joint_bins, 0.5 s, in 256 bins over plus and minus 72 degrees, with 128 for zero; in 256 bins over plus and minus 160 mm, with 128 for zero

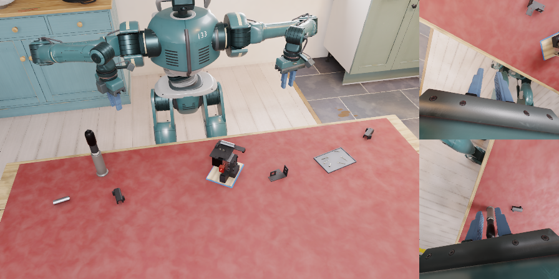R joints 118 78 -97 134 -71 101 111, 298 -292 291, -1 1 -100, 80 59 0, 25. L joints 102 99 -81 135 103 -106 52, 261 381 273, 0 0 -100, 26 -96 0, 24. Torso joints 384. Base. Camera 1342 -113 1029, -73 12 -68, 17 99 -1

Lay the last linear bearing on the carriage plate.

119 131 126 95 112 130 105 87 128 128 128 128 128 128 128 56 128 128 128 128
